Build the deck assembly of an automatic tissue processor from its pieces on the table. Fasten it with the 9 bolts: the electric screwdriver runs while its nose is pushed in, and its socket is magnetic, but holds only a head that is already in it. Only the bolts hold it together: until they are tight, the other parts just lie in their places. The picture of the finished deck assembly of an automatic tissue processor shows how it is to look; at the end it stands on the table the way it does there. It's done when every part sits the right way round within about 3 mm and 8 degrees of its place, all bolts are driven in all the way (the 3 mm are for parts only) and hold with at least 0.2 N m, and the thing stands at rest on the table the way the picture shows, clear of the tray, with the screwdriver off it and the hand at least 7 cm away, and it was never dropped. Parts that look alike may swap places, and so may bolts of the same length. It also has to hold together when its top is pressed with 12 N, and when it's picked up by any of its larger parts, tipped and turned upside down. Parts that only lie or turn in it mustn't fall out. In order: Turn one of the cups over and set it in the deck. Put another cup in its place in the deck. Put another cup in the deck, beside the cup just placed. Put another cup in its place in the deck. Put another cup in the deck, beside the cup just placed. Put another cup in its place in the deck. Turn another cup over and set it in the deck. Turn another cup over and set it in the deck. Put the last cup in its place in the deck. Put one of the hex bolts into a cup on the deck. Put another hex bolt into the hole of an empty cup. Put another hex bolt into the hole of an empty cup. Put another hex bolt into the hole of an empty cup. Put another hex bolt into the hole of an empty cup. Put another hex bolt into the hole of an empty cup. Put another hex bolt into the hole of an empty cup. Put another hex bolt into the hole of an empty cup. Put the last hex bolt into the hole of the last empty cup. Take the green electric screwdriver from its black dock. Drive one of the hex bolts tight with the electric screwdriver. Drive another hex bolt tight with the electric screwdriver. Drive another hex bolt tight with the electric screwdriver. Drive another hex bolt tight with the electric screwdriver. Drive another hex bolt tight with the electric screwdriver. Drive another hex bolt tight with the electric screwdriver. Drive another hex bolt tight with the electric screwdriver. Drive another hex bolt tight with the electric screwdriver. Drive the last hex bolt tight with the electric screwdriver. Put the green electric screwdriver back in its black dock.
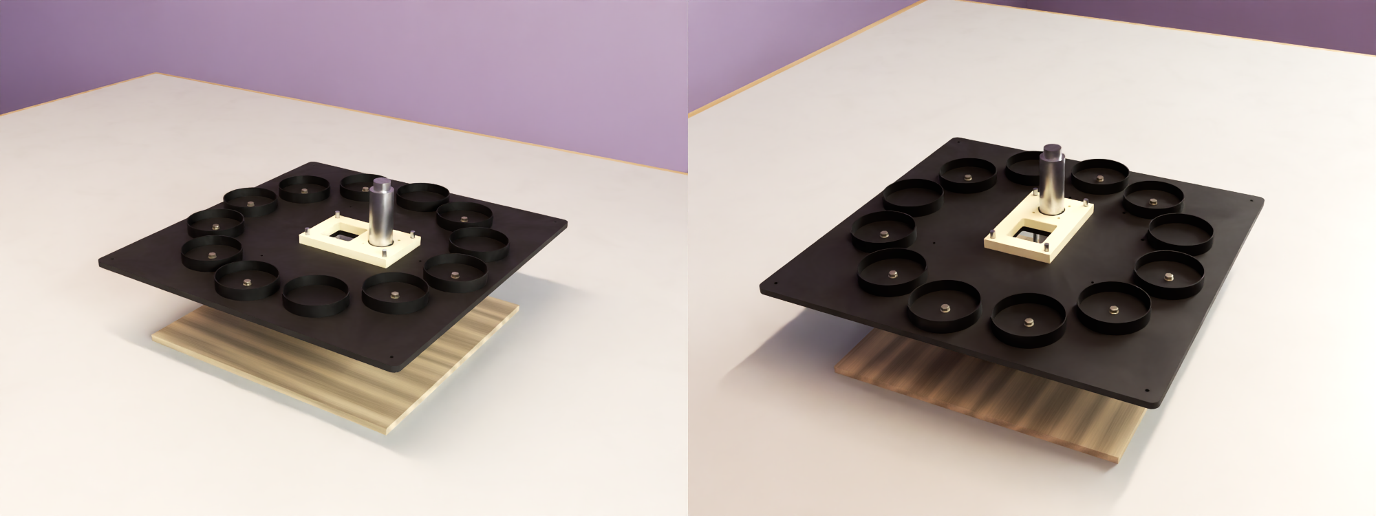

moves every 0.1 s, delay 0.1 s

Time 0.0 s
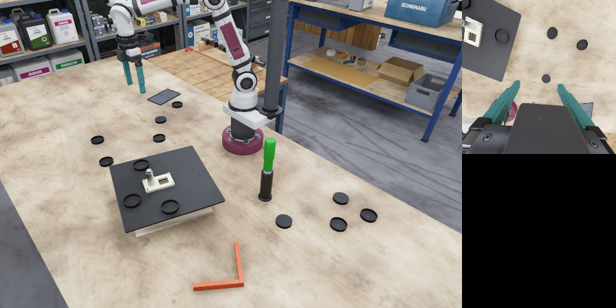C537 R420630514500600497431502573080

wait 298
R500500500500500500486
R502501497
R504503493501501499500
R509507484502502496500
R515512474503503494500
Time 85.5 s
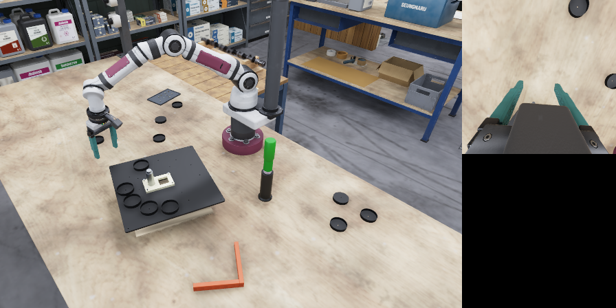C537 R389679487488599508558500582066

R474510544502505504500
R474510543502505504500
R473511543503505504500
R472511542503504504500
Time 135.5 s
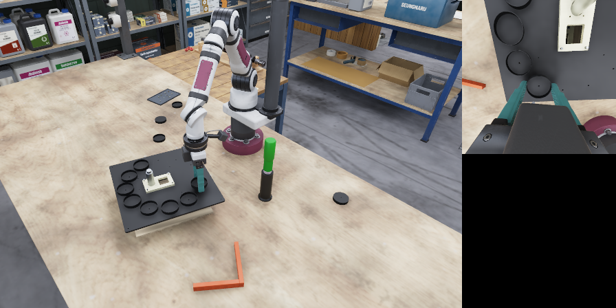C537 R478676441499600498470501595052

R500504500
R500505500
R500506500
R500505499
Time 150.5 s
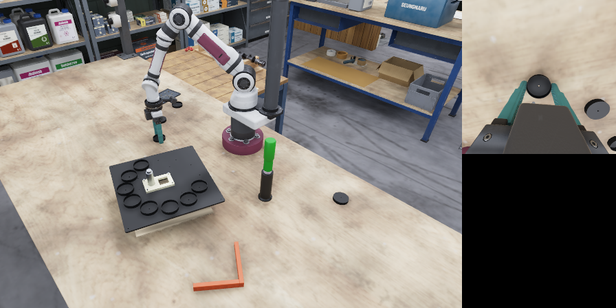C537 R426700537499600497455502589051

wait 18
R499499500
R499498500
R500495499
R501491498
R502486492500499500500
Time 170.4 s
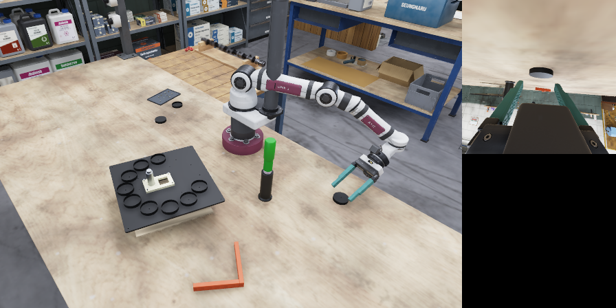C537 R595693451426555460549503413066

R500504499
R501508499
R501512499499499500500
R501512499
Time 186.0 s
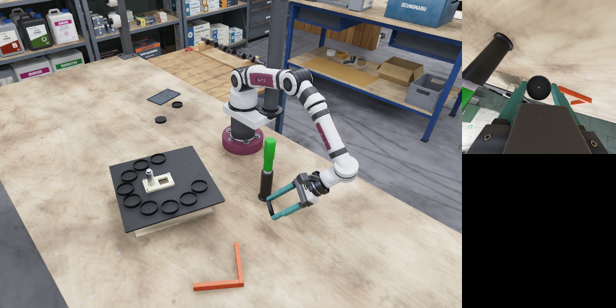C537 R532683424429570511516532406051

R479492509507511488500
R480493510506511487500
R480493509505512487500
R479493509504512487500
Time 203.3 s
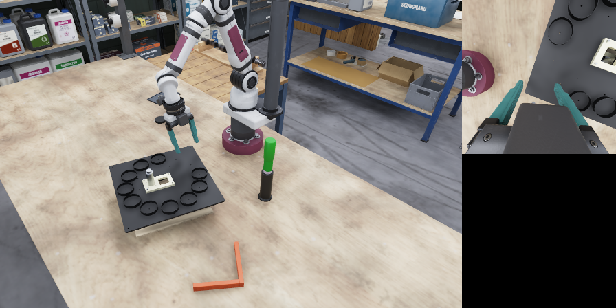C537 R465671485520598499424515437066

R479505546517509506500
R480507545517509506500
R480509544517509507500
R479510545517510507500
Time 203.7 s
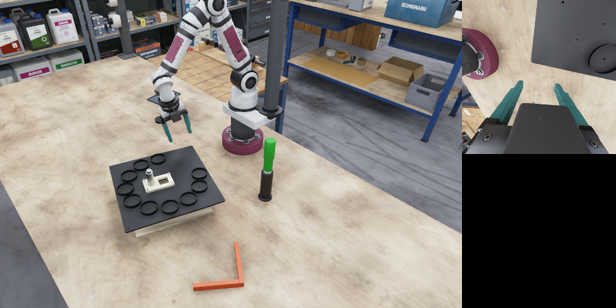C537 R456673504514597520415522453066

R479509546517510506500
R479508546517509506500
R479509546517509507500
R479509546517509507500
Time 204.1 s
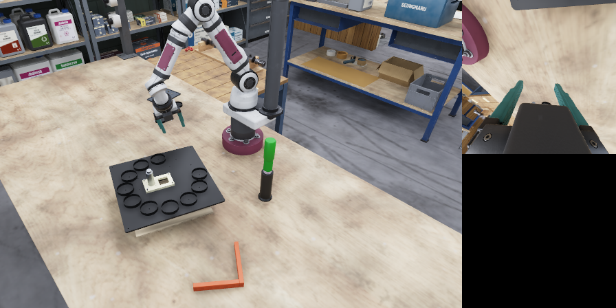C537 R446678526510590542406523474066

R479509546517509507500
R480509546516510507500
R480509546516509507500
R480509547517509507500
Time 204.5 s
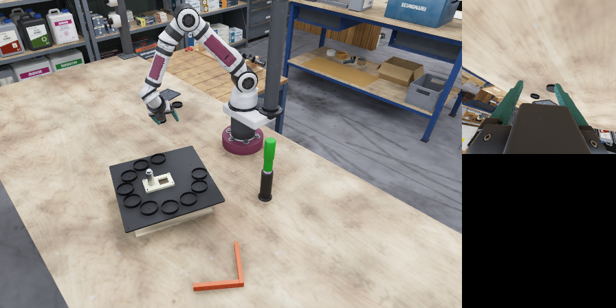C537 R437682545510579560402518493066

R480509547517509506500
R479509546516509506500
R478510545516509507500
R482512538514507506500
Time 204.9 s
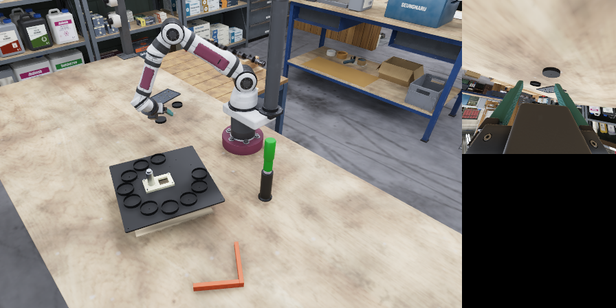C537 R428686565515564575401509511066

R486514527510504504500
R492512515506502503500
R496508506
R499505501
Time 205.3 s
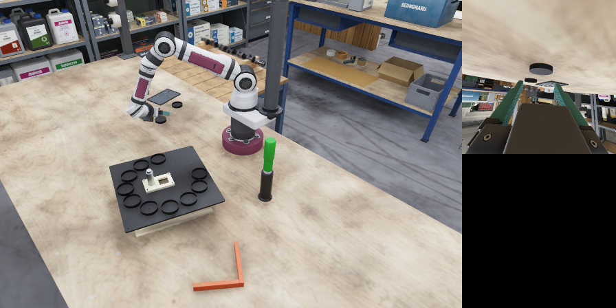C537 R423691575517555582402502519066

R500502500501500500500
hold
hold
hold
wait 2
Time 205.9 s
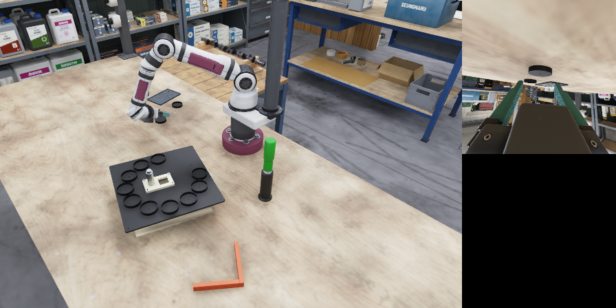C537 R422692575517554582402502519066

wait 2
R500501500500500500495
R500502500
R500505500
R500508500
R500511500
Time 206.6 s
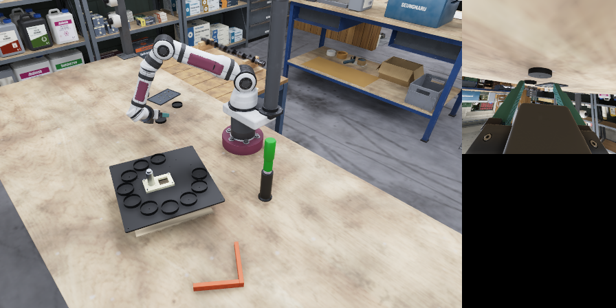C537 R422694575517554582402502519061

R499512500499499500500
R500511500
R500508500
R500504500500500500495
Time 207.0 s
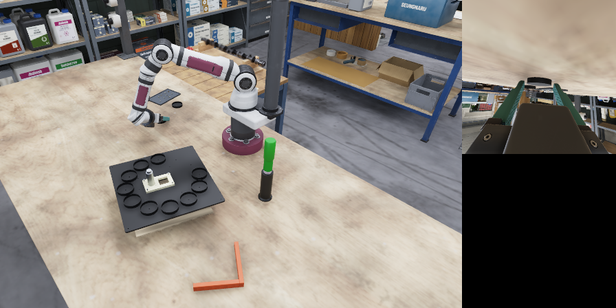C537 R422698575516555582402502518061

hold
hold
hold
R500500500500500500495
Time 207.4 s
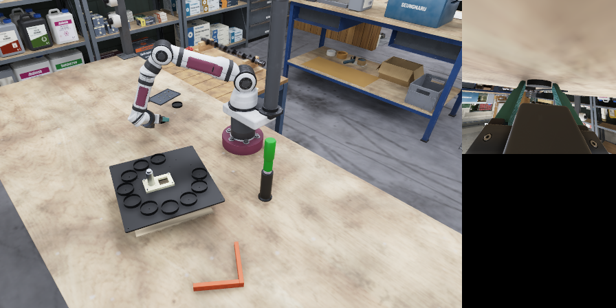C537 R422699575516555582402502518056

hold
R500500500500500500495
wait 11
R500499500
R500498500
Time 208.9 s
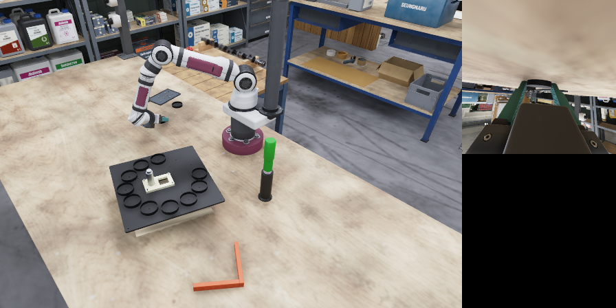C537 R422699575516555582402502518051

R499493500499500500500
R498489499497500500500
R496486496493499500500
R495486493489499501500
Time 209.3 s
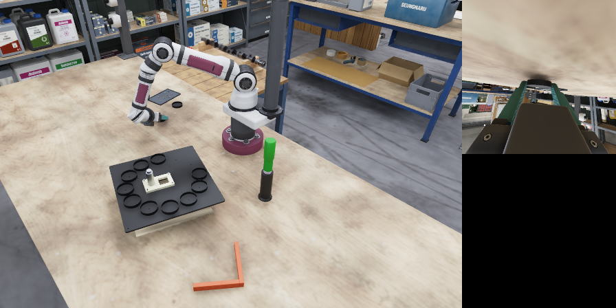C537 R422696575516557581402502518051

R493491492485499501500
R491495491483499501500
R490497491482498502500
R490498491481498502500
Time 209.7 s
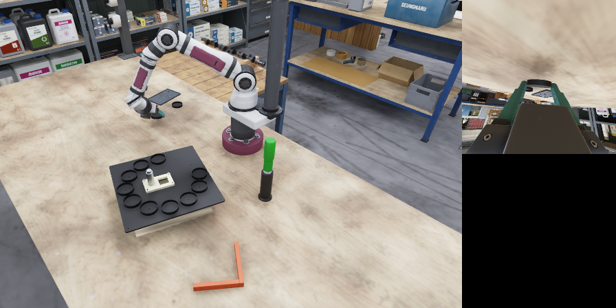C537 R419692572514572568401505515051

R491498490481499501500
R491498490481499501500
R490498491482498502500
R490498490482498502500
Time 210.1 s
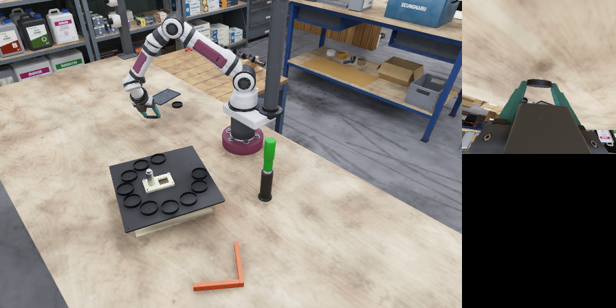C537 R415691568512587548401507512051

R491499490481498502500
R491499490481499502500
R491498490481499502500
R490498490481498502500
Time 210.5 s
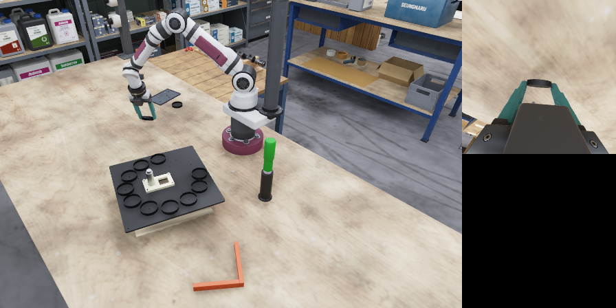C537 R411690563508598519400507507051

R490499491482498502500
R490499491482498502500
R491499490481498502500
R491500489481499502500
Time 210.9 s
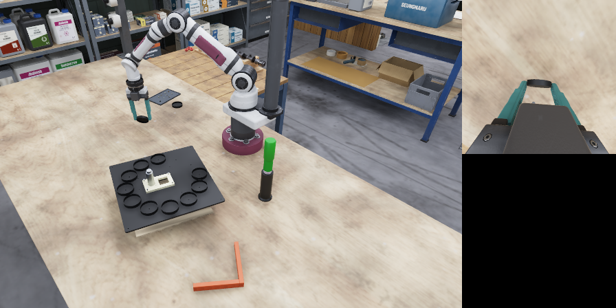C537 R406689559505600492400506503051

R491501490481499501500
R491500490481498502500
R491501490482498502500
R491503490482499502500
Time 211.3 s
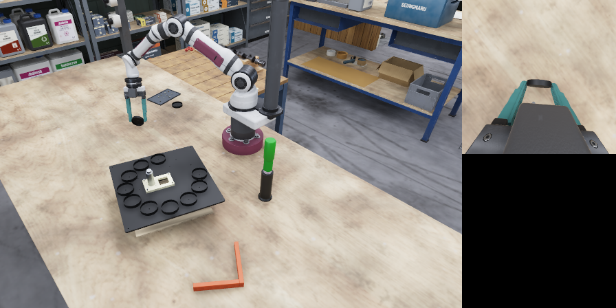C537 R402689555504593465400504499051

R492507491484499502500
R494511493487499501500
R497510496492500501500
R499507498496500501500
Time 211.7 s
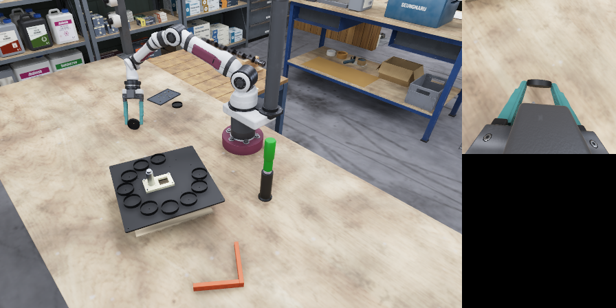C537 R399692551503583444400501496051

R501504500
hold
R500500500
hold
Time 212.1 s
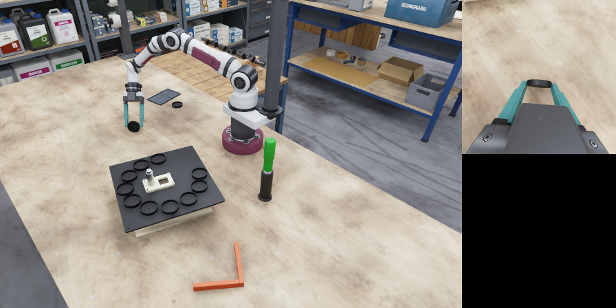C537 R398694550502581441400500496051

hold
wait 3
R500501500
R500502500
R500502500
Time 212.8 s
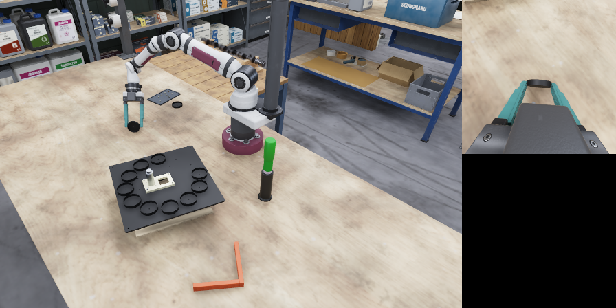C537 R398694550503581441400500496051

R500503500501500499500
R500503500
R500502500
hold
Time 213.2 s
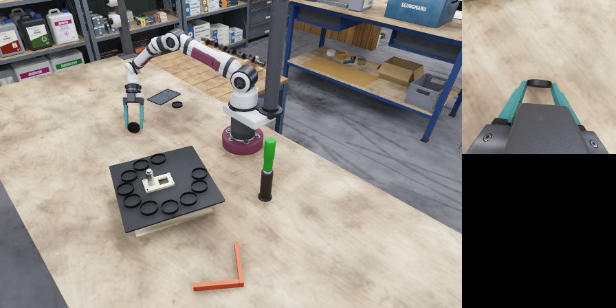C537 R398695550503581442400501496051

R500500500500501500515
R500500500500501500513
R500500500500500500500
hold
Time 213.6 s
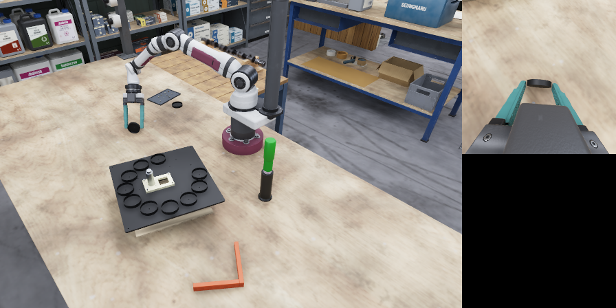C537 R398695550503581442400501497063

hold
R500500500502500500500
R500500500504500500500
R500499500508500500500
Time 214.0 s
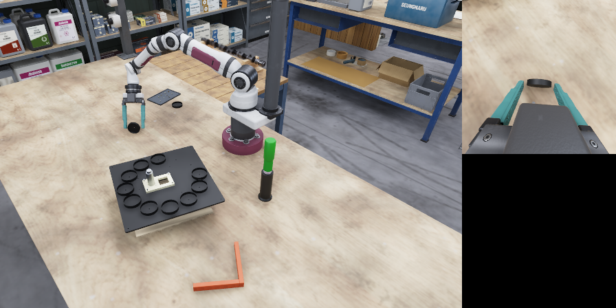C537 R398695550503582443400501497064

R500499500513500500500
R500499500517500500500
R500499500518500500500
R500499500519500500500
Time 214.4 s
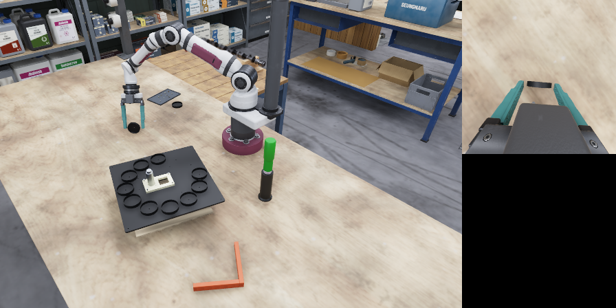C537 R398695550503591458400501497064

R500499500519500500500
R500499500519500500500
R500499500519499500500
R500499499519499500500
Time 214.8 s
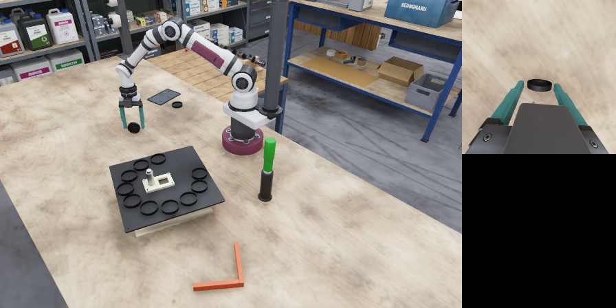C537 R399695550502599489400502497064

R500499499519500500500
R500500499518500500500
R500500499519500500500
R500500500519501500500
